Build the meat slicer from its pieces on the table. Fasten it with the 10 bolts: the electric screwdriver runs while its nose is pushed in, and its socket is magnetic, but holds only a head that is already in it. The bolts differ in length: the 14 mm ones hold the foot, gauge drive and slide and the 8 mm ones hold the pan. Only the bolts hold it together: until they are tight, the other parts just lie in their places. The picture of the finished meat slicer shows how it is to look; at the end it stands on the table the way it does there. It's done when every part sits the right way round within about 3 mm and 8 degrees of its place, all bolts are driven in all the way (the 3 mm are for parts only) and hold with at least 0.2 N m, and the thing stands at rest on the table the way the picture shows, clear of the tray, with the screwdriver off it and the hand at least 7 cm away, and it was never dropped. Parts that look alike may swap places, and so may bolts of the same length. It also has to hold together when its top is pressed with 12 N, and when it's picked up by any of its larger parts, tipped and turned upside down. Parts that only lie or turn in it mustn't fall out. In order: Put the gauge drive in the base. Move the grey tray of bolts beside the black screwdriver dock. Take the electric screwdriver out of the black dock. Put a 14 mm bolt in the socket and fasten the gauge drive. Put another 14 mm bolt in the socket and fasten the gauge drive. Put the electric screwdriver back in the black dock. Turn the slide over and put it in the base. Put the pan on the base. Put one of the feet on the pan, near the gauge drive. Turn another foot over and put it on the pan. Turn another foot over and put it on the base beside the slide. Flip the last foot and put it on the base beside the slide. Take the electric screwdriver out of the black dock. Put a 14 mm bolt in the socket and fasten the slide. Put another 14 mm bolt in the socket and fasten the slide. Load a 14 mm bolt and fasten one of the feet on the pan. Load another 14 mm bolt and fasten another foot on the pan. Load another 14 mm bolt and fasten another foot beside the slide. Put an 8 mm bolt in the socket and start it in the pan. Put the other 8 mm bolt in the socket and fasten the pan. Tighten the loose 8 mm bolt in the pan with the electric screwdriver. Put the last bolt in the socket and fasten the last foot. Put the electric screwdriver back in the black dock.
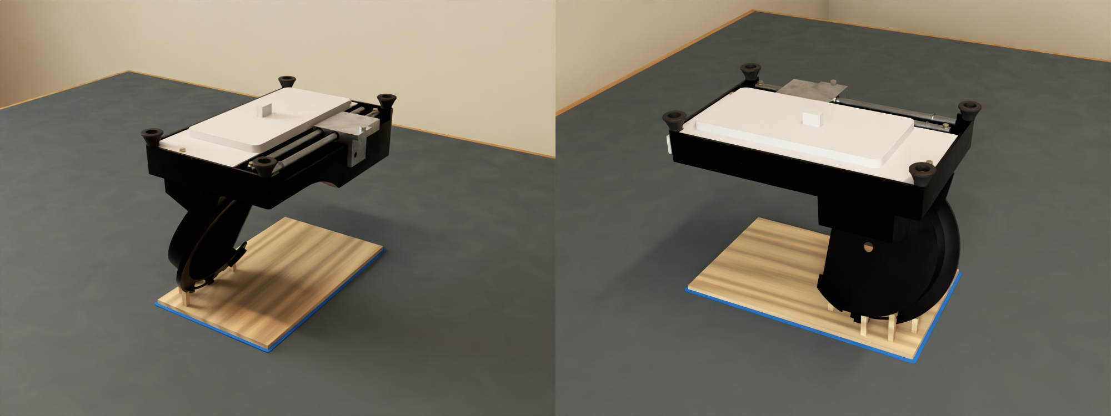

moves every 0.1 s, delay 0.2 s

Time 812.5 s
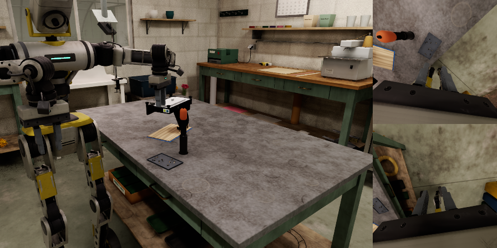C520 R414584419499600501427500432033e343535423 L476581529500600500464500407030e476540599

R510500507499498500500 L500500511500497500500 B500500574
R508500506500498500500 L500500509 B500500577
R506500505500498500500 L499499507500499500500 B500500578
R504500504 L499499504500499500500 B500500578
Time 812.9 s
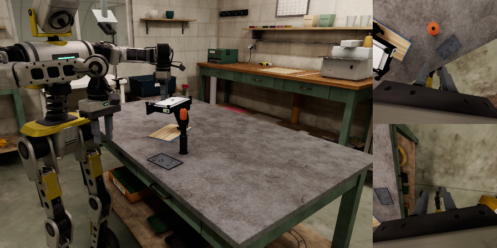C520 R445584438499600500447499415033e375535426 L476581560500600500490500400030e459538629

B500500577
B500500575
R498500497 L501500498 B500500571
R496500494500501500500 L502500495500501500500 B500500566
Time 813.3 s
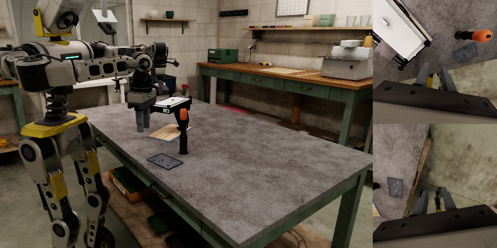C520 R470584464499600500471499404033e404535435 L469581590500600500516500401030e434538652

R495500492500502500500 L504500492500502500500 B500500559
R494500490500503500500 L505500491500503500500 B500500552
R494500487501503500500 L506500490500503500500 B500500544
R494500485501503500500 L507500488500503500500 B500500536
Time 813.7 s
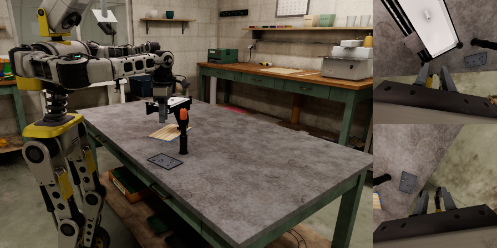C520 R483584486499600499490499401033e425535445 L458581610500600500534500406030e412538664

R493500484500503500500 L509500487500504500500 B500500526
R492500482500504500500e490497485 L510500486500504500500 B500500516
R492500480500505500500 L510500485501504500500e517501491
R493500481500504500500 L510499486501504500500
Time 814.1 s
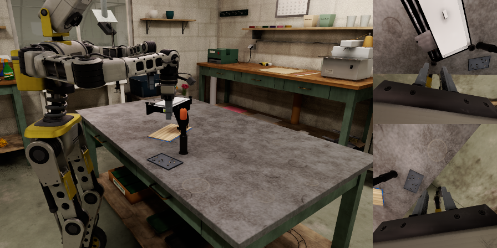C520 R486584494499600500496500400033e432535447 L454581616500600500540500408030e404540666

R494500486500503500500 L508499489500503500500
R496501492500502500500 L504501494500502500500
hold
hold
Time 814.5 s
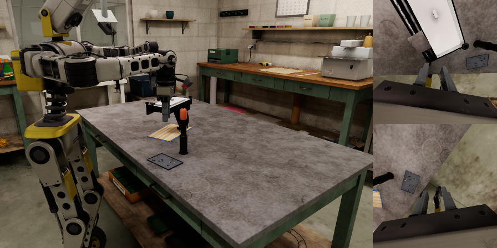C520 R484584487499600500491500400033e429534442 L457580611499600500536501407030e410540663

L500500499
R500500499
hold
hold
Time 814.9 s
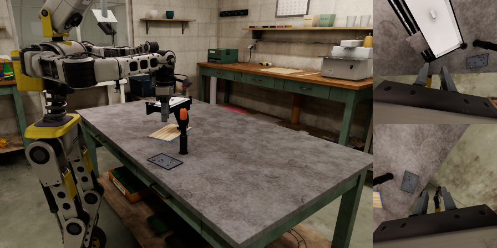C520 R483584487499600500490500400033e428534441 L457581611500600500535501406030e410541663

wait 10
L502500498500500500506
L505500494500501499500
L510501487501503498504
L517502479501505497500
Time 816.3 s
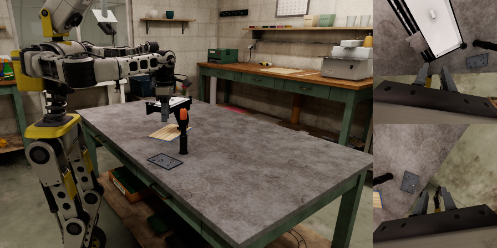C520 R483584487499600500491500400033e428534441 L458581610500600500535500406036e411541662

L523503470501506496510
L527504464501507495500
L529505461501507494510
L530505462501507494500
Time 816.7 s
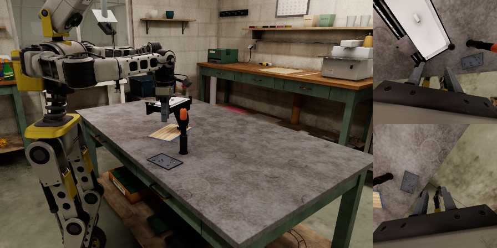C520 R483584487499600500491500400033e428534441 L465581601504600502529500404050e419542656

L530504463501508494507
L530505463501508494500
L530505462501508494503
L530505462500508494500e518497466
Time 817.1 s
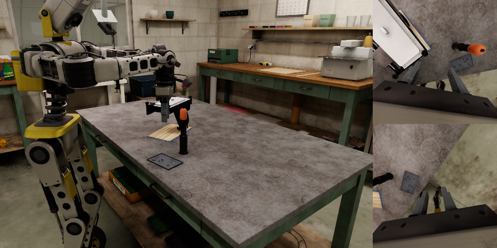C520 R483584487499600500491500400033e428534441 L478584584512599502517500402067e431544641

L529504463500507494500
L527504467500506494500
L522503473500505495500
L515503482500504497500
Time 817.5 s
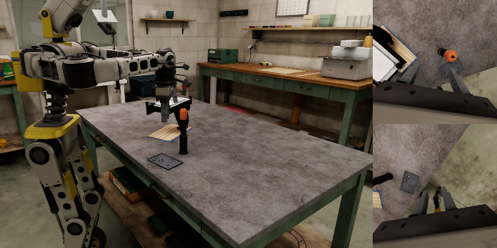C520 R483584487499600500491500400033e428534441 L491586568521598502506500400070e440543626

L508501490499502498500
hold
hold
L500501500
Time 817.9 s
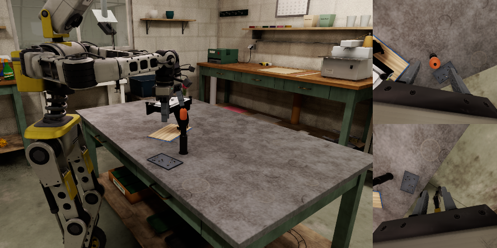C520 R483584487499600500491500400033e428534441 L498587559525597500500500400070e442543617

hold
hold
hold
hold
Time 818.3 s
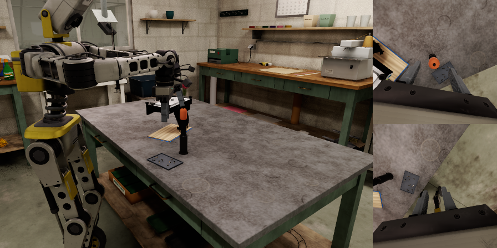C520 R483584487499600500491500400033e428534441 L498587559526597500500500400070e442543617

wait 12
L501504500
L502509501
L503517501
L504523501
L503525500
L503524500
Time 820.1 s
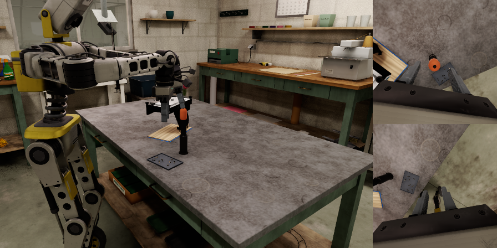C520 R483584487499600500491500400033e428534441 L499591559526597500500500400070e442545617

L502522500
L502520501e498505498
L502517500
L502514499500500500484
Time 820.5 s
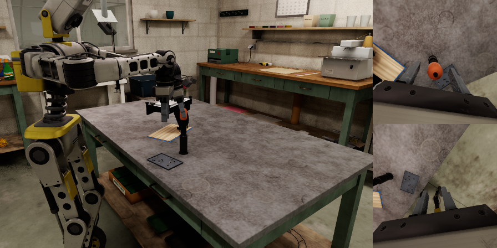C520 R483584487499600500491500400033e428534441 L500602559526597500500500400070e441550616

L501510499
hold
hold
L500500500500500500469
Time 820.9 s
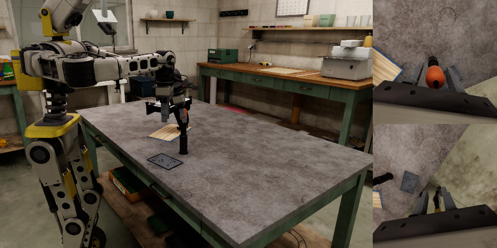C520 R483584487499600500491500400033e428534441 L501608559525597500500500400054e440552614

hold
hold
hold
L500500500500500500490
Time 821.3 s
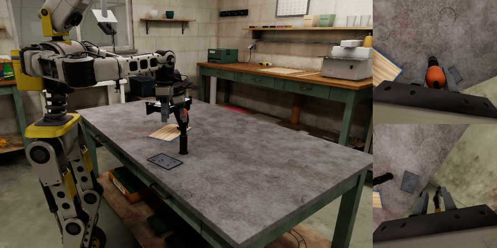C520 R483584487499600500490500400033e428534441 L501608559525597500500500400034e440552614

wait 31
R500500500500501500500
R500501501500504500500 L500497500
R500503503500509500503 L501493500
R501506505500516500500 L501485500
R501508507500522500493 L500477499
R501509509500527500500 L500470499
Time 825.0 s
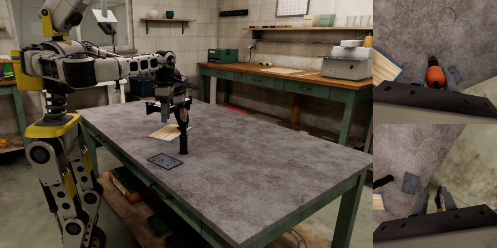C520 R483584487499600500484500401036e428534441 L501607559525597500500500400034e441552614

R501510510500530500500 L500465500
R501510509500531500500 L499460500
R501509508500531500496 L497459500
R501509509500531499500 L493460501500499500500e502480505
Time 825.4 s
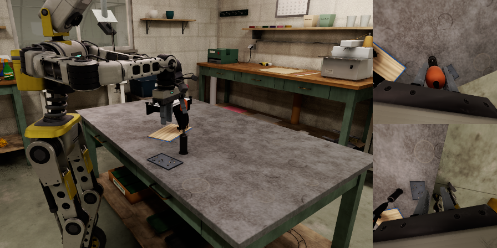C520 R484588491499600500447499415029e430536444 L501595559525597500500500400034e442546615

R501510510500531500500e504503505 L486463503500498500500
R500510510500531500500 L477468504500496500500
R501509510500531500497 L469472505500494500500e497488515
R500510510500531500507 L463474505500493500500
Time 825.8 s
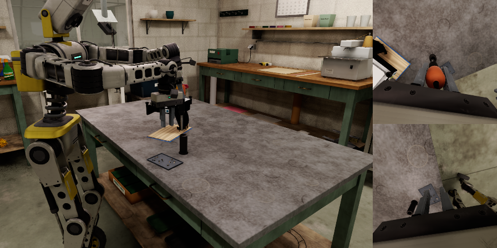C520 R484593495498600501414499449025e432539446 L498578560525597500502500400034e443539617

R501510508500531499500 L460476504500493500500e496483515
R501510509500531500500 L460478505500493500500e494472516
R501510509500531500496 L459478506500492501500e492464517
R501510509500531500500 L459478506500492501500e490461515
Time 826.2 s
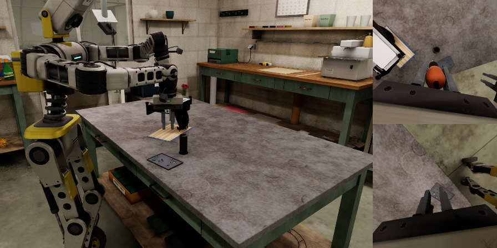C520 R485597499499600501400499495022e433540449 L482566561526597503511500401034e441533624

R501510509500531500500 L459477506500492500500e489461512
R500512509500531500500 L459480506500492501500e489468510
R501511510500531499496 L461480505500493501500e488470507
R502511510500531500500 L464482505500494501500
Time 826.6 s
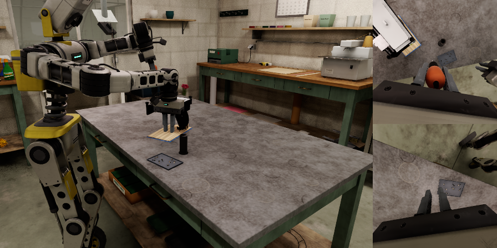C520 R485602503499600501409498541018e435543452 L465557564526596506522500403034e437517630

R502510509500531500500 L469485504500494501500e489479504
R502510510500531500500 L479489503
R501510509500531500496 L488493501500498500500
R501509509500531500500 L496496500
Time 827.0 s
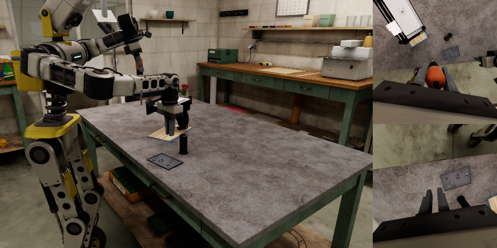C520 R486607508499600501438499578014e436546456 L449549566524597508532500405034e432506633

R500510509500531500500
R500510509500531500500
R501510509500531499500
R501511509500531499500
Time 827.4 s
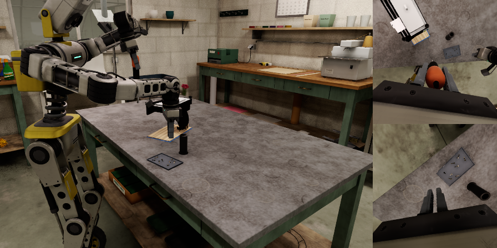C520 R486611512499600501481499598010e437550459 L446547567524597509533500406034e431504633

R501511509500531500503
R501510509500531500503
R501510510500530500503
R501510509500531500496e502504510 L499499500
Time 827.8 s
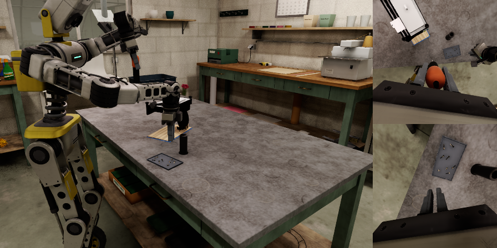C520 R487616516500600500528500596011e438554463 L446547567524597509533500406034e431504633

R501510510500531500500
R502509510500531500500
R501510510500531500500
R501510509500531500500
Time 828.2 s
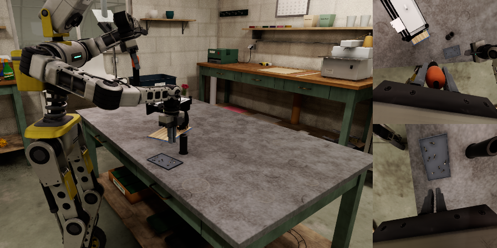C520 R487620520499600500569500572007e438556468 L446547567524597509533500406034e431504633

R501510509500531500500
R502510509500531499500
R501510509500530499500
R501508508500527500500e501503509
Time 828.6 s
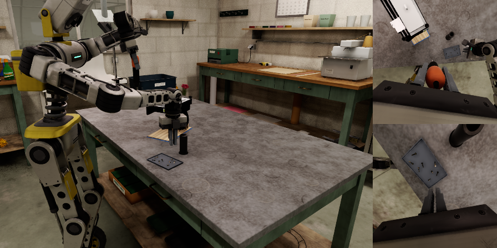C520 R488625524499600500595501532007e438560473 L446547567524597509533500406034e431504633

R501507507500522500500
R501505505500515500500
R500503503500509500500
hold
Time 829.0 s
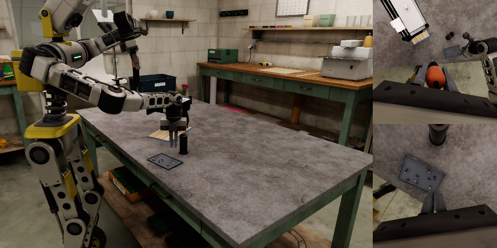C520 R489628528499600500600501492007e438562477 L446547567524597509533500406034e431504633

hold
hold
hold
hold
hold
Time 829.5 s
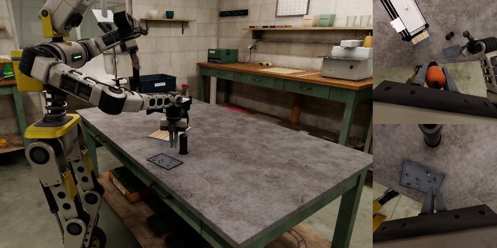C520 R489629529499600500599501484007e438563478 L446547567524597509533500406034e431504633

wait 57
R500501500
R500506500
R500512500500501500500
R500521499
R500529499
R499531499
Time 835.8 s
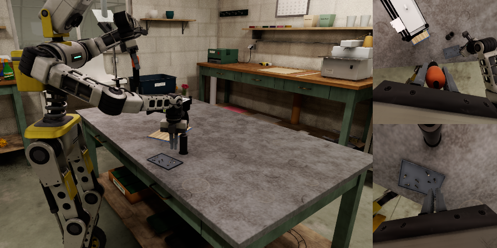C520 R489632529499600500599501484007e438564479 L446547567524597509533500406034e431504633

R499528500500500499500
R500522500
R500515500
R501508499
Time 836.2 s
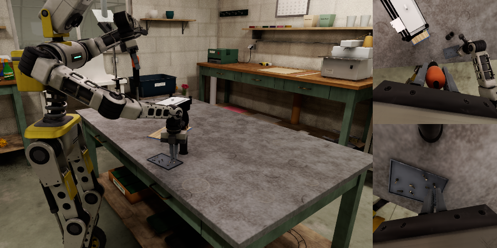C520 R489645528499600500599501483007e436569484 L446547567524597509533500406034e431504633

R500505500
R500503500
hold
hold
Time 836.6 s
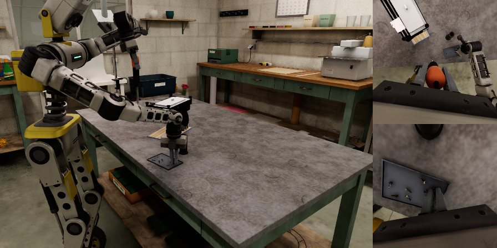C520 R489649528500600500599500483007e435571486 L446547567524597509533500406034e431504633

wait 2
R500501499501500500504
R500501499501500500504
R501501499500500500497
hold
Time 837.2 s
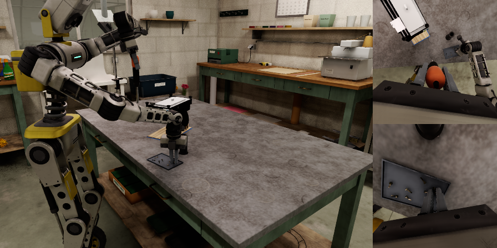C520 R489649528500600501599500483010e435571486 L446547567524597509533500406034e431504633

hold
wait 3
R500501501
R500501502
hold
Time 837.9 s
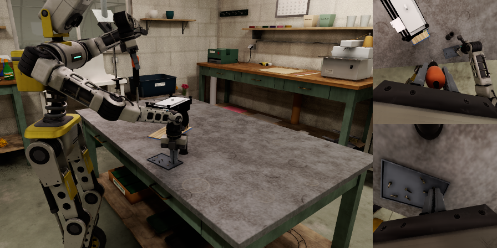C520 R489649528500600501599500483004e435571486 L446547567524597509533500406034e431504633

hold
R500501502500500500495
hold
hold
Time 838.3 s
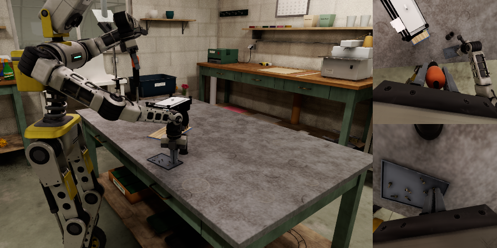C520 R489649528500600500599500483004e435571487 L446547567524597509533500406034e431504633

R499501501
hold
hold
hold
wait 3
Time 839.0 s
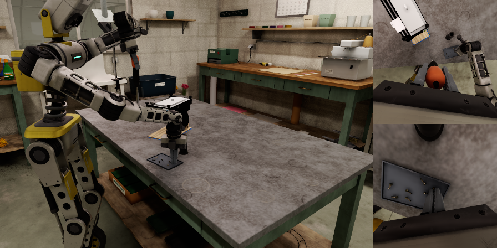C520 R489649529500600500599500483002e435571487 L446547567524597509533500406034e431504633

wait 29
L500500499
R500498500 L503503497
R500495500 L506506493
R500489499501500500500 L511513485
R498484500503500500500e502493485 L515520478
R496483503508499499500 L519525473
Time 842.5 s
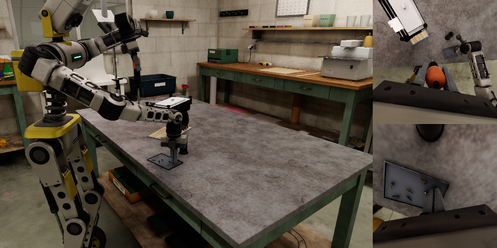C520 R489648529500600501599500483002e435571486 L448550564524597509533500406034e432505632

R493485505513498498500 L520528471
R488489507520498498500 L521529470
R485490509525498497500 L521529471
R484491509527497497500 L518527473
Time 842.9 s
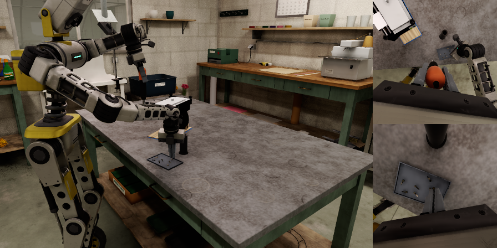C520 R486641531502599516599500485002e434570476 L456561553524597509533500406034e438509621

R483490510528496497500 L514523478
R482489510529497497500 L510515484e503506484
R481489509529497497500e471516478 L506508490
R482489507529497498500 L503502496
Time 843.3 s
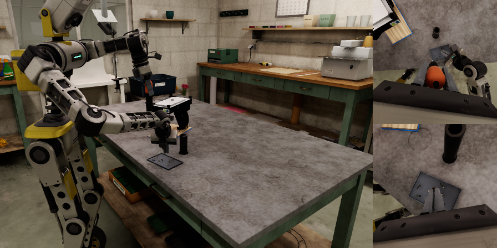C520 R479637535505584554600501490002e424576460 L464573542524597509533501406034e443516610

R482488507529497498500 L501500499
R482488507529497498500
R482487507528496499500
R483488506525496499500
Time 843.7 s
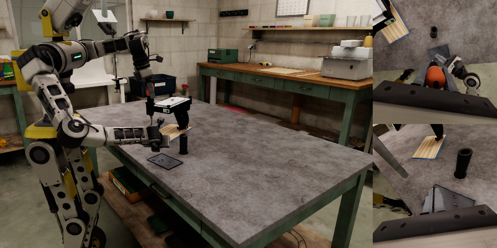C520 R471631538504552585600500494002e411584453 L465575540524597509533500406034e443517607

R485490505522498500500
R489493503516498500500
R494495502510499500500
hold
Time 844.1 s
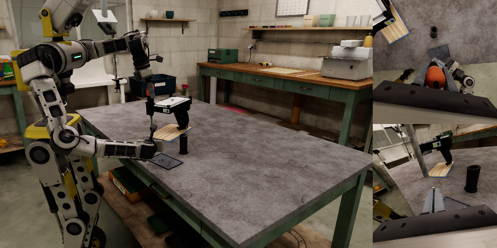C520 R464626540501519598600501498002e402592457 L465575540524597509533500406034e443517607

R499500501501499500500
hold
R500500500500500500500
hold
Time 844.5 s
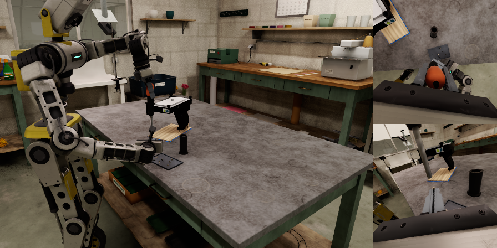C520 R463625540500513599600500500002e400594460 L465574540524597509533500406034e443517607

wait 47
L500503500
L500508500
L500511500
L499511500
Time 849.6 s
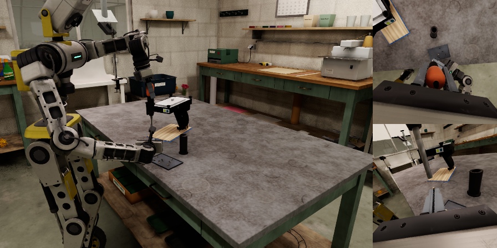C520 R463625540500513599600500500002e400594460 L465575540524597509533500406034e443517607

L499508500
L500504500
L500502500
L500503500
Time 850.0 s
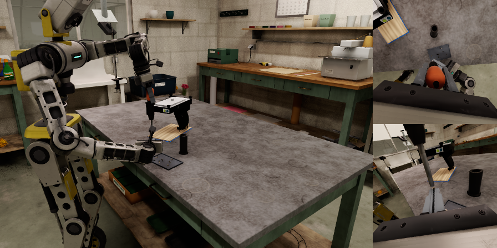C520 R463625540500513599600500500002e400594460 L465580540524597509533500406034e443520607

hold
L500501500
hold
hold
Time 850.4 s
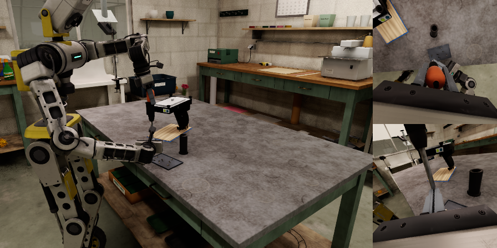C520 R463625540500513599600500500002e400594460 L465581540524597509533500406034e444520607

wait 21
L500501499500502500500
L500501499500508500500
L500500499500515500500
L500500499500522500500
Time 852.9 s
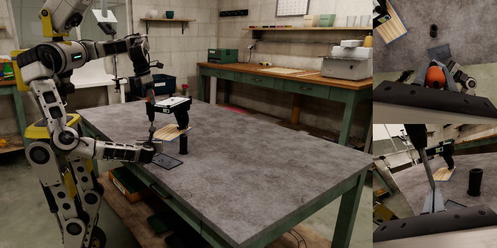C520 R463625540500513599600500500002e400594460 L465581540524597508531500405034e444521607

L500500499500527500500
L500500498500530500500e498500513
L500500498500530500500
L499500498500530500500
